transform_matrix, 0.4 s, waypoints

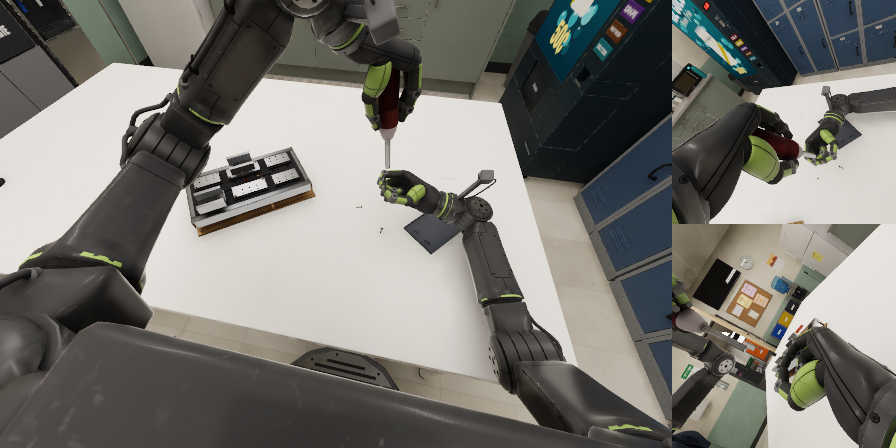R 471 -1 146, -56 81 19, 82 57 0, 0, tips 19 41 106, 20 53 107, 7 45 63, -10 43 56, -22 42 51. L 475 8 318, 3 -11 -99, -68 73 -10, 27, tips 15 -22 124, 24 -64 125, 6 -64 125, -10 -43 57, -22 -42 51. Base. Head 12 56. Camera 93 15 557, 55 12 -83, 21 -98 0
right matrix: 0.107 0.824 -0.556 0.471 -0.159 0.566 0.809 -0.001 0.981 0.002 0.191 0.146; gripper: 0.000; thumb: 0.019 0.041 0.106; index: 0.020 0.053 0.107; middle: 0.007 0.045 0.063; ring: -0.010 0.043 0.056; little: -0.022 0.042 0.051
left matrix: -0.733 -0.680 0.032 0.475 -0.679 0.726 -0.109 0.008 0.051 -0.102 -0.993 0.318; gripper: 0.027; thumb: 0.015 -0.022 0.124; index: 0.024 -0.064 0.125; middle: 0.006 -0.064 0.125; ring: -0.010 -0.043 0.057; little: -0.022 -0.042 0.051
base: 0.000 0.000 0.000
head: 0.207 0.971

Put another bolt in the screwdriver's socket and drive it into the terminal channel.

right matrix: 0.107 0.824 -0.556 0.471 -0.159 0.566 0.809 -0.002 0.981 0.002 0.192 0.145; thumb: 0.019 0.045 0.104; index: 0.020 0.049 0.104; little: -0.021 0.042 0.051
left matrix: -0.669 -0.743 0.002 0.481 -0.743 0.669 0.038 -0.011 -0.030 0.024 -0.999 0.280; gripper: 0.012; thumb: 0.016 -0.035 0.121; index: 0.023 -0.057 0.123; middle: 0.006 -0.056 0.122; ring: -0.010 -0.043 0.056; little: -0.021 -0.041 0.052
